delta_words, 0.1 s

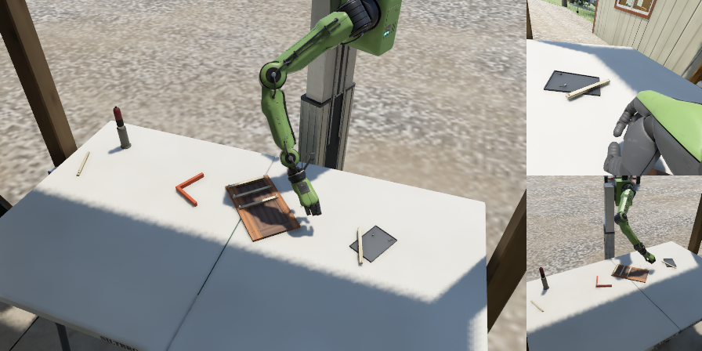R 180 1141 1137, 28 96 7, 29 -1 -96, 2, tips 17 34 106, 18 60 108, 7 43 74, -10 40 66. Base. Camera 1197, -1 65 76, 100 1 0

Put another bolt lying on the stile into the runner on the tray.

R left 19 down 4 away 26 tipnear 1 ccw 9 tipleft 1 close 1t500500500i500500500m500500500r500500500 B500500500
